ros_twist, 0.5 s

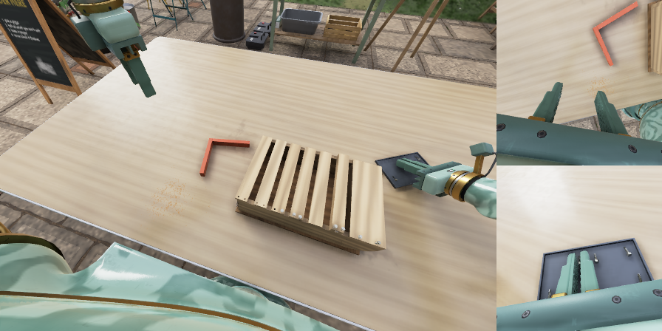R 618 -323 19, 70 46 -54, 55 -84 0, 6. L 452 330 245, -1 0 -100, -50 -86 1, 49. Base. Head 18 57. Camera 196 22 460, 52 17 -84, 31 -95 0

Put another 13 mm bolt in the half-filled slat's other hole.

right_twist: {linear: {x: -0.039, y: 0.046, z: 0.103}, angular: {x: -0.10, y: 0.19, z: 0.00}}
right_gripper: {position: 0.003}
left_twist: {linear: {x: 0.000, y: 0.000, z: 0.000}, angular: {x: 0.00, y: 0.00, z: 0.00}}
left_gripper: {position: 0.049}
cmd_vel: {linear: {x: 0.000, y: 0.000}, angular: {z: 0.000}}
head: {pan: 0.00, tilt: 0.00}
